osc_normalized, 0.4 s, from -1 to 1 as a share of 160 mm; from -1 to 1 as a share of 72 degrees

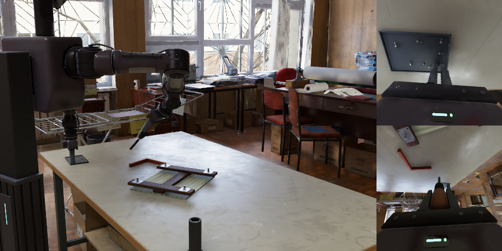R 496 -115 233, -1 70 -71, -100 -1 0, 34. L 413 341 15, 0 0 -100, -49 -87 0, 8. Base. Camera -931 -1360 651, 80 57 -21, 58 -82 0

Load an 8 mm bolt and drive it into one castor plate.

[0.000, -0.002, 0.000, 0.000, 0.000, 0.000, 0.99, 0.003, 0.000, 0.006, 0.000, 0.000, 0.000, 1.00, 0.000, 0.000, 0.000]
